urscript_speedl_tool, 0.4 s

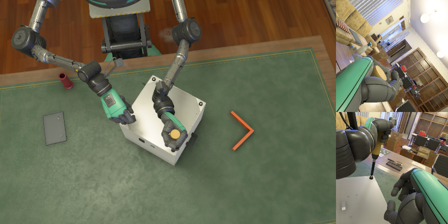R -128 1011 375, 48 87 -11, 31 -28 -91, 2, tips 18 35 106, 18 59 108, 6 44 74, -10 40 66, -21 39 59. L -6 893 212, -38 -11 -92, -93 8 37, 0, tips 36 -63 103, 20 -36 70, 5 -34 69, -9 -33 63, -22 -32 59. Base. Camera 1296, 0 93 36, 100 0 0

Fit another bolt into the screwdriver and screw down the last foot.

speedl(in_tool([0.000, 0.000, 0.000, 0.00, 0.00, 0.00]), a=5) # right
rq_move(252) # right
set_thumb([0.000, 0.000, 0.000]) # right
set_index([0.000, 0.000, 0.000]) # right
set_middle([0.000, 0.000, 0.000]) # right
set_ring([0.000, 0.000, 0.000]) # right
set_little([0.000, 0.000, 0.000]) # right
speedl(in_tool([-0.006, 0.000, -0.002, 0.00, 0.00, 0.00]), a=5) # left
rq_move(255) # left
set_thumb([0.000, 0.000, 0.000]) # left
set_index([0.000, 0.000, 0.000]) # left
set_middle([0.001, -0.002, 0.000]) # left
set_ring([0.000, 0.000, 0.000]) # left
set_little([0.000, 0.000, 0.000]) # left
set_base([0.000, 0.000, 0.000])
